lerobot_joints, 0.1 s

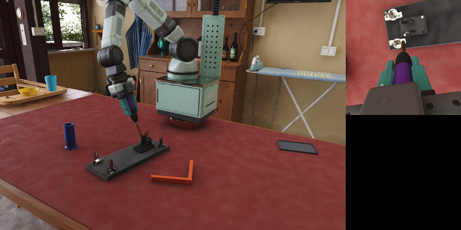R joints 40 43 35 119 -14 37 -80, 373 -55 918, -16 29 -94, 97 -12 -20, 30. Camera 1125 572 1240, -82 -47 -33, -51 86 2
{"j1.pos": 40.4, "j2.pos": 42.8, "j3.pos": 35.0, "j4.pos": 118.8, "j5.pos": -13.7, "j6.pos": 37.3, "j7.pos": -80.1, "grip.pos": 32}

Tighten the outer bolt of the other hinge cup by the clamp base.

{"j1.pos": 39.1, "j2.pos": 40.7, "j3.pos": 34.6, "j4.pos": 120.3, "j5.pos": -14.0, "j6.pos": 36.1, "j7.pos": -78.5, "grip.pos": 0}
